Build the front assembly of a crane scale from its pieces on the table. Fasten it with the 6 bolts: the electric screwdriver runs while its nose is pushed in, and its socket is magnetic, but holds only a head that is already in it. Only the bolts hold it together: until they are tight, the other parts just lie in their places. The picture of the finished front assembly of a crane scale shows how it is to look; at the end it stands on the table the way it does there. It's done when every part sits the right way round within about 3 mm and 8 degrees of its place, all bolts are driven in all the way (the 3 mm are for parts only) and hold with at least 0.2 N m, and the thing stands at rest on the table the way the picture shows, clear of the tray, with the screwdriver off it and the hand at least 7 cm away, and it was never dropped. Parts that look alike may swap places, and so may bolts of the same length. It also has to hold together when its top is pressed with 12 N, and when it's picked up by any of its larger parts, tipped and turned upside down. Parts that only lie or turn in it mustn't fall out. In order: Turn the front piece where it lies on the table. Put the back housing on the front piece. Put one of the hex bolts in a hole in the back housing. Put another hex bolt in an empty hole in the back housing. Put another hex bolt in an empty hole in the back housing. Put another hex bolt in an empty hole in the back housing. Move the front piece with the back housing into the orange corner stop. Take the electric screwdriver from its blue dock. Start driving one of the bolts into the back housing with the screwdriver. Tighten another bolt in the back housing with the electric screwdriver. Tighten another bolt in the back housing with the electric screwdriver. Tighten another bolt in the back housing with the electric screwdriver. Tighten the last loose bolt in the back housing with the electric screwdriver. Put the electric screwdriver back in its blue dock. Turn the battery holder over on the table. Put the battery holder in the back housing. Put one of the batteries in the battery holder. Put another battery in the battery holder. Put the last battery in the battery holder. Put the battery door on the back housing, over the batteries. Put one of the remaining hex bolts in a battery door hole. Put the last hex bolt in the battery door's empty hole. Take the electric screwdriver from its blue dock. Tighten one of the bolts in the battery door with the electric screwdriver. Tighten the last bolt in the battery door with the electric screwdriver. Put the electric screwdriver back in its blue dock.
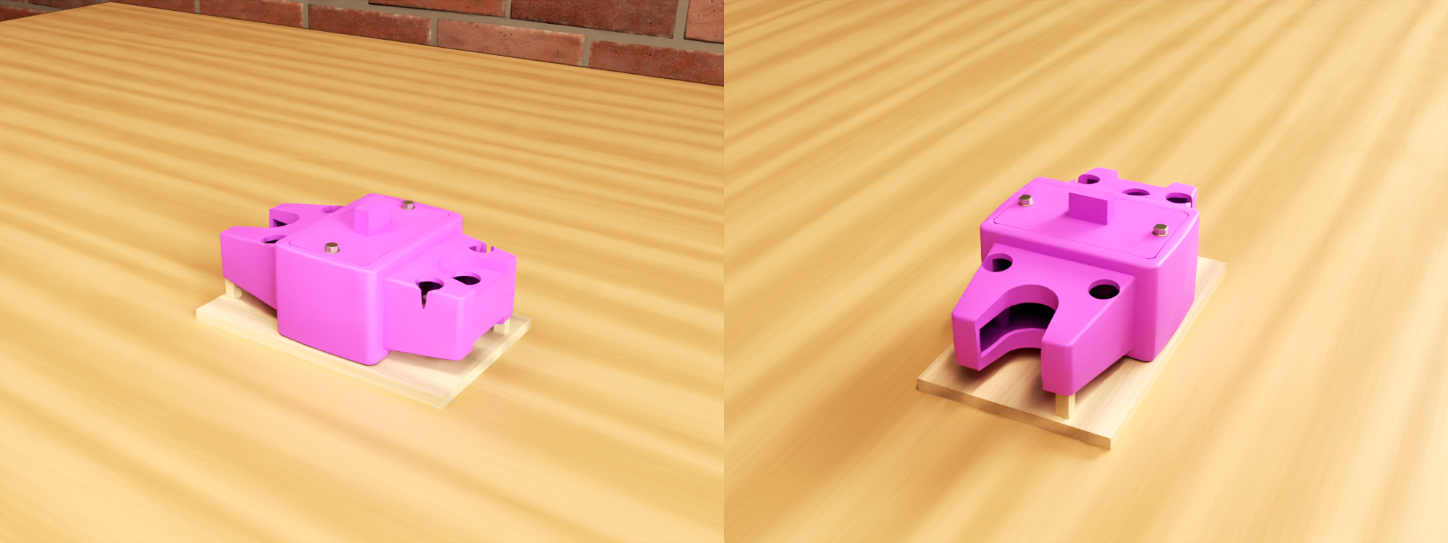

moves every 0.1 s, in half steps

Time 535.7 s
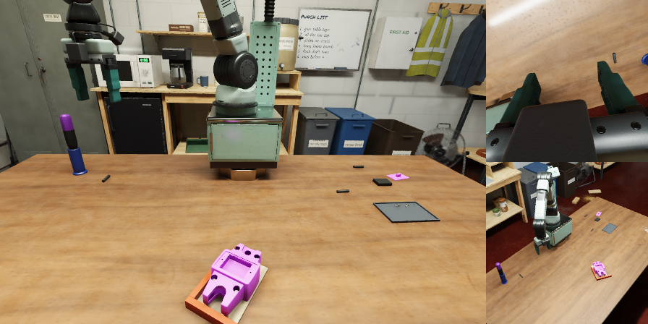C523 R419523399500600500401500512076e472423445

R601494460500462500500
R595494464500462500500
R592498467499462498500
R592500467499460498500
R595500470500460500500
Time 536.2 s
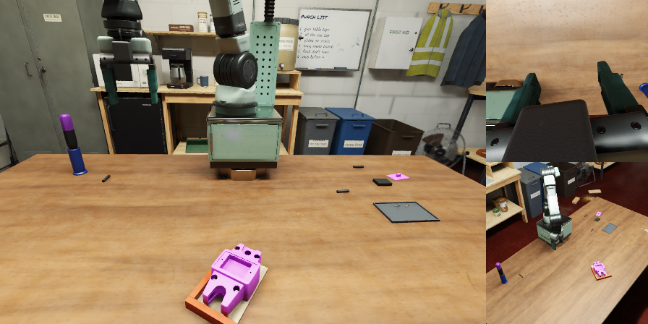C523 R445522389500600500403500476076e482420447

R602500476500460500500
R602500483500460500500
R604500482499458498500
R599502482499458498500
R599502480500460500500
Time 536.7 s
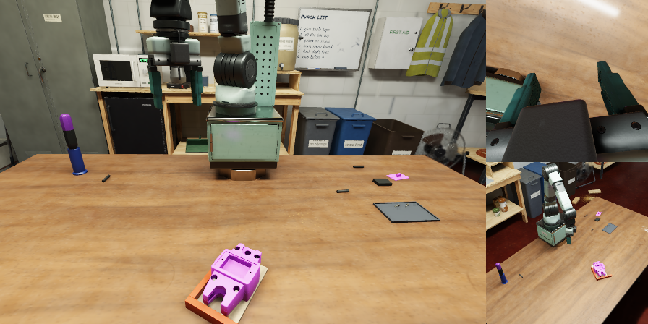C523 R469522385500600500416500445076e489418450

R602504483500458500500
R599504488500458500500
R603504493501456497500
R601502498501458497500
R604502501499458498500
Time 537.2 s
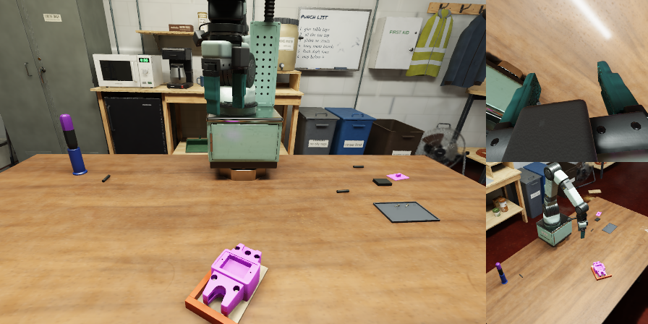C523 R498523382500600500447501415076e494418448

R604504503500458500500
R605506505500458500500
R606508509500458500500
R603508512499458498500
R602510514499458498500
